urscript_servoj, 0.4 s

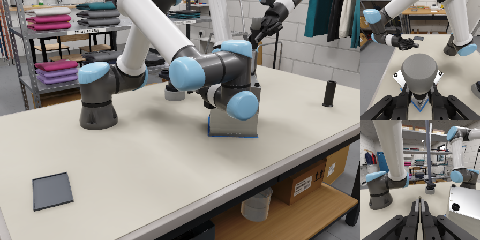R joints 0 36 81 31 75 1, 435 -219 218, -97 25 -6, 25 97 0, 2. L joints 0 -19 123 104 35 -89, 403 86 335, 0 -82 -57, -100 0 0, 29. Camera 1220 -866 521, -74 54 -39, 59 81 0
servoj([0.0075, 0.6292, 1.4075, 0.5379, 1.3028, 0.0158]) # right
rq_move(250) # right
servoj([0.0061, -0.3256, 2.1403, 1.8224, 0.6083, -1.5580]) # left
rq_move(170) # left

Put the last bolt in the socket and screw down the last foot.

rq_move(254) # right
servoj([0.0069, -0.3226, 2.1485, 1.8341, 0.6103, -1.5591]) # left
rq_move(199) # left
